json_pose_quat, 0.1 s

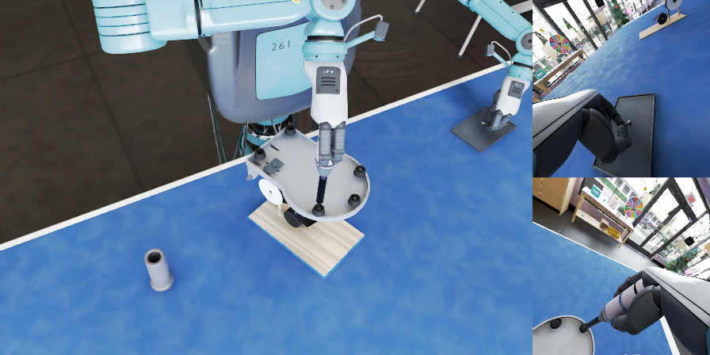R 507 -143 366, 5 0 -100, 86 -50 4, 27, tips 8 28 123, 25 68 125, 6 71 125. L 358 456 11, -11 -14 -98, -78 63 0, 0, tips 18 -40 106, 19 -54 107, 7 -45 64. Base. Camera 963 -477 980, -56 28 -78, 44 90 0
{"right": {"position": [0.507, -0.143, 0.366], "rotation": [0.011, 0.866, 0.499, 0.023], "gripper": 0.027, "thumb": [0.008, 0.028, 0.123], "index": [0.025, 0.068, 0.125], "middle": [0.006, 0.071, 0.125]}, "left": {"position": [0.358, 0.456, 0.011], "rotation": [0.082, 0.431, -0.898, 0.038], "gripper": 0.000, "thumb": [0.018, -0.040, 0.106], "index": [0.019, -0.054, 0.107], "middle": [0.007, -0.045, 0.064]}, "base": [0.000, 0.000, 0.000]}

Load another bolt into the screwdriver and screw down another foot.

{"right": {"position": [0.506, -0.143, 0.367], "gripper": 0.012, "thumb": [0.011, 0.044, 0.119], "index": [0.023, 0.061, 0.123], "middle": [0.006, 0.062, 0.122]}, "left": {"rotation": [0.083, 0.431, -0.898, 0.038], "thumb": [0.018, -0.042, 0.104], "index": [0.019, -0.051, 0.106]}}
